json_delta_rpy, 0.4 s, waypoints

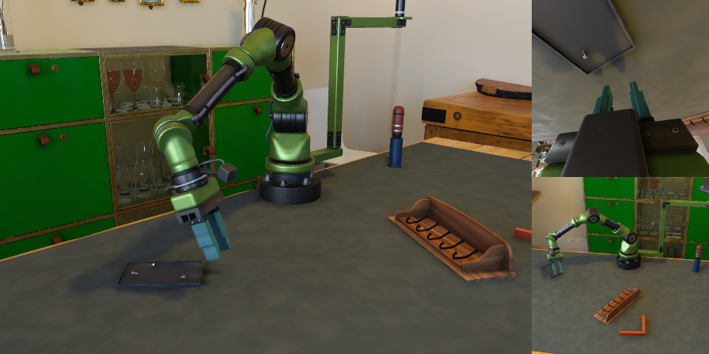R 236 -425 52, 31 17 -93, -46 89 1, 31. Camera 920 -933 443, -71 65 -29, 68 74 0

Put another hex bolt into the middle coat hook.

{"arm": {"position": {"x": -69.9, "y": -74.2, "z": -14.1}, "rotation": {"roll": -6.9, "pitch": 12.2, "yaw": -8.6}, "grip": 0.27}}
